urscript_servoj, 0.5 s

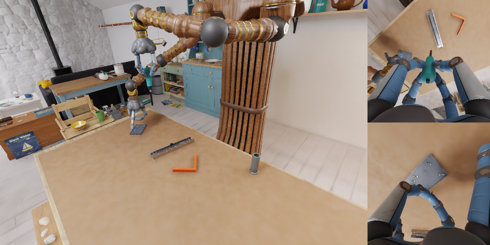R joints 81 64 -105 97 62 -80 -107, 572 -511 86, 0 1 -100, -64 77 0, 0, tips 0 -7 163, 140 0 163, 0 7 163, -141 0 162. L joints -1 92 -77 84 90 -103 6, 606 -214 503, 0 0 -100, -19 98 0, 29, tips 0 24 178, 23 -1 179, 0 -24 178, -25 0 177. Torso joints 453. Base. Camera 1161 658 737, -59 -65 -49, -71 70 -7
servoj([1.4186, 1.1134, -1.8322, 1.6993, 1.0745, -1.3915, -1.8738]) # right
rq_move(255) # right
set_thumb([0.000, -0.007, 0.163]) # right
set_index([0.140, 0.000, 0.163]) # right
set_middle([0.000, 0.007, 0.163]) # right
set_ring([-0.141, 0.000, 0.162]) # right
servoj([-0.0239, 1.6042, -1.3446, 1.4645, 1.5756, -1.7924, 0.1108]) # left
rq_move(217) # left
set_thumb([0.000, 0.024, 0.178]) # left
set_index([0.023, -0.001, 0.179]) # left
set_middle([0.000, -0.024, 0.178]) # left
set_ring([-0.025, 0.000, 0.177]) # left
set_torso([0.453])
set_base([0.000, 0.000, 0.0000])

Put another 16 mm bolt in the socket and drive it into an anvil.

servoj([1.4288, 1.0081, -1.7104, 1.7211, 1.0797, -1.5021, -1.3212]) # right
set_thumb([0.000, -0.006, 0.162]) # right
set_middle([0.000, 0.006, 0.162]) # right
set_ring([-0.140, 0.000, 0.162]) # right
servoj([-0.0241, 1.6052, -1.3438, 1.4646, 1.5760, -1.7931, 0.1112]) # left
rq_move(237) # left
set_thumb([0.001, -0.007, 0.157]) # left
set_index([-0.017, -0.001, 0.151]) # left
set_middle([-0.001, 0.021, 0.144]) # left
set_ring([0.017, -0.001, 0.146]) # left
set_base([0.000, 0.000, 0.0001])
